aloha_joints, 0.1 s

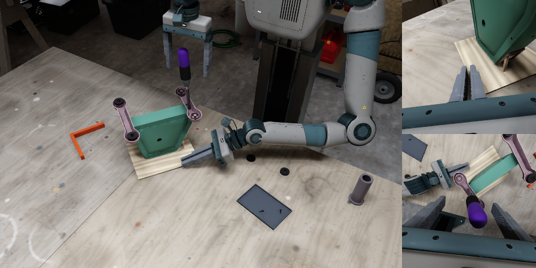R joints 102 34 -89 119 -78 92 -104, 496 -121 343, 1 0 -100, 17 -99 1, 110. L joints 23 22 -58 101 -160 32 12, 584 -81 22, 56 -69 -46, -78 -63 0, 8. Torso joints 755. Base. Camera 1266 411 976, -61 -38 -70, -53 84 0
[0.397, 0.381, -1.005, 1.759, -2.794, 0.566, 0.210, 0.06, 1.772, 0.598, -1.559, 2.081, -1.369, 1.601, -1.820, 0.86, 0.755, 0.000, 0.000, 0.000]

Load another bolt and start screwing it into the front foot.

[0.407, 0.371, -1.029, 1.718, -2.785, 0.616, 0.206, 0.07, 1.770, 0.608, -1.560, 2.092, -1.368, 1.600, -1.820, 0.86, 0.753, 0.000, 0.000, 0.000]
